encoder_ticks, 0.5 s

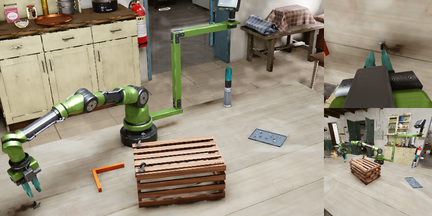R joints 58 65 -19 38 -15 105 -122, 250 -508 67, -5 15 -99, 31 -94 -16, 22. Camera 1514 -548 981, -81 36 -46, 42 90 -4
2707,2792,1827,2485,1876,3248,661,22

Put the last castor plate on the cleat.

2723,2837,1806,2412,1883,3289,659,22
